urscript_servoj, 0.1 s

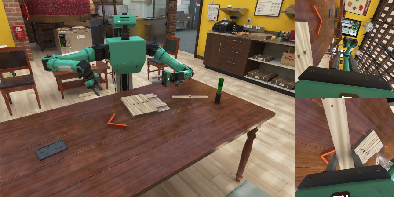R joints 84 69 -78 109 -71 82 -14, 528 -312 178, -2 42 -91, -79 55 27, 44. L joints 48 42 -47 102 137 -48 22, 580 64 240, 0 -100 0, 0 0 100, 26. Torso joints 541. Base. Camera 1794 -426 747, -84 31 -45, 34 94 1
servoj([1.4574, 1.2017, -1.3564, 1.8954, -1.2336, 1.4291, -0.2387]) # right
rq_move(153) # right
servoj([0.8425, 0.7403, -0.8201, 1.7809, 2.3935, -0.8382, 0.3856]) # left
rq_move(196) # left
set_torso([0.541])
set_base([0.000, 0.000, 0.0000])

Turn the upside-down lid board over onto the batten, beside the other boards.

servoj([1.4246, 1.1469, -1.3543, 1.8424, -1.0680, 1.2552, -0.0381]) # right
rq_move(176) # right
servoj([0.8428, 0.7387, -0.8165, 1.7801, 2.3971, -0.8409, 0.3832]) # left
set_base([0.000, 0.000, -0.0007])
